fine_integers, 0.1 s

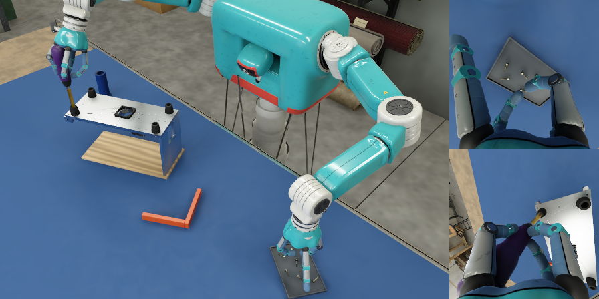R 658 -219 297, 45 5 -89, -70 64 -32, 24, tips 0 -21 121, 17 0 118, 0 16 118, -21 0 120. L 508 508 43, 0 0 -100, -76 65 0, 8, tips 0 11 111, 95 0 109, 0 -11 111, -95 0 109. Base. Camera 1054 800 910, -53 -53 -66, -71 70 1
65807,-21936,29666,-11466,24318,-2082,2401,0,-2107,12067,1674,0,11776,0,1634,11834,-2082,0,12020,50788,50752,4345,13120,-28512,-7,815,0,1073,11105,9532,0,10943,0,-1083,11075,-9532,0,10943,0,0,0

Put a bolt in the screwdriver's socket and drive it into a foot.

65897,-22072,29053,-11479,24381,-2037,955,-100,293,10564,174,-1100,10981,-1100,135,11038,1319,-900,9418,50808,50744,4357,13120,-28509,-13,807,0,1116,11113,9640,0,10877,0,-1074,11056,-9640,0,10876,1,2,-1
